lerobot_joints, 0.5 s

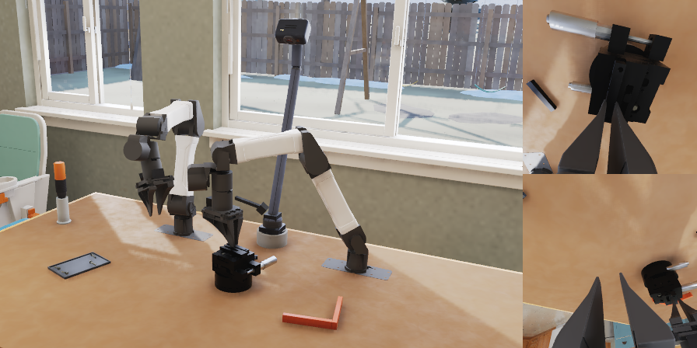R joints 7 -16 109 71 72 -48, 291 -248 159, 22 34 -91, -85 53 0, 24. L joints 57 29 70 82 90 -49, 291 12 115, 0 1 -100, 96 -26 0, 10. Camera 1555 667 728, -87 -40 -28, -42 91 2
{"right_j1.pos": 7.3, "right_j2.pos": -15.6, "right_j3.pos": 109.1, "right_j4.pos": 70.6, "right_j5.pos": 71.9, "right_j6.pos": -48.0, "right_grip.pos": 32, "left_j1.pos": 56.6, "left_j2.pos": 28.8, "left_j3.pos": 69.8, "left_j4.pos": 81.9, "left_j5.pos": 90.4, "left_j6.pos": -48.6, "left_grip.pos": 13}

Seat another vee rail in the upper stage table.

{"right_j1.pos": 7.3, "right_j2.pos": -15.6, "right_j3.pos": 109.2, "right_j4.pos": 70.6, "right_j5.pos": 71.9, "right_j6.pos": -48.0, "right_grip.pos": 33, "left_j1.pos": 56.7, "left_j2.pos": 28.7, "left_j3.pos": 69.9, "left_j4.pos": 81.9, "left_j5.pos": 90.3, "left_j6.pos": -48.6, "left_grip.pos": 33}
